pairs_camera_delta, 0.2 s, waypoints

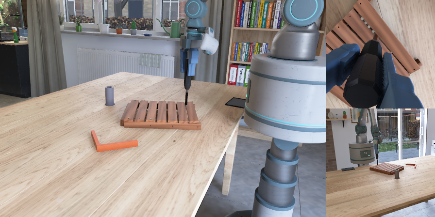R 112 -148 1128, -6 95 29, 54 28 -79, 29. Base. Camera 405, 3 -95 -32

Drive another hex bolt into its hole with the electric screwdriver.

position x=-1 y=-13 z=-1 rotation rx=+0.0 ry=-0.1 rz=+0.2 grip=-29 | base forward=+0 left=+0 turn_left=+0.0
